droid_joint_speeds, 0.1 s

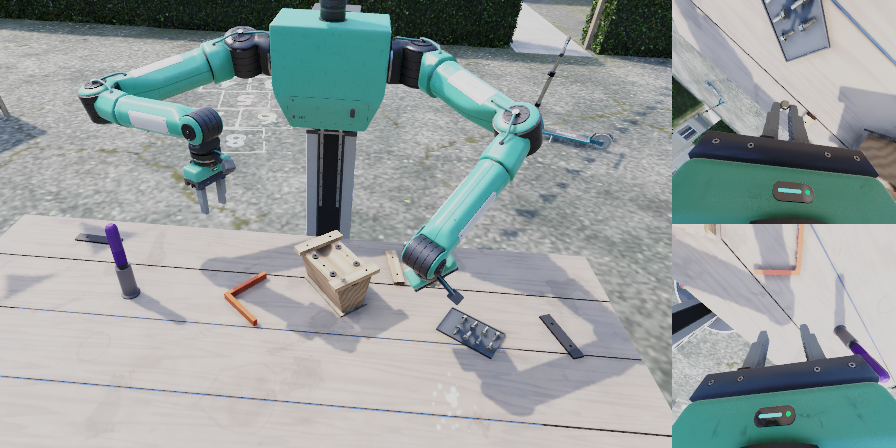R joints 68 57 -72 123 -100 96 3, 479 -253 1012, 0 1 -100, 87 -50 0, 46. L joints 86 33 -117 76 -78 98 -115, 560 311 890, -54 30 -79, 25 -83 -50, 13. Torso joints 706. Base. Camera 1412 95 1659, -81 -4 -59, -7 100 4

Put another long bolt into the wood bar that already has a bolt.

[-0.21, 0.01, -0.12, -0.04, -0.25, -0.20, -0.04, 0.58, -0.01, -0.31, -0.13, -0.08, 0.15, -0.03, 1.54, 1.00, 0.126, 0.000, 0.000, 0.00]
